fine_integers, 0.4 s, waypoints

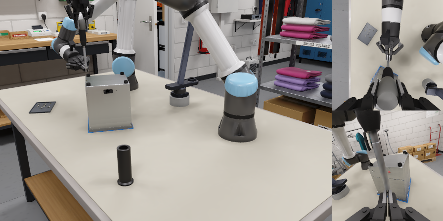R 379 -246 956, -5 96 -27, 98 0 -21, 2. L 383 -223 1161, 0 1 -100, -99 -10 0, 34. Camera 964 1124 1275, -58 -74 -35, -79 62 0
37898,-24608,95638,-14820,-12614,-8902,192,38348,-22289,116058,-23262,20988,165,3374

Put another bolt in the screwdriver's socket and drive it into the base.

38067,-24618,95738,-14125,-14146,-10728,0,38284,-22373,116035,-22939,21331,35,2424
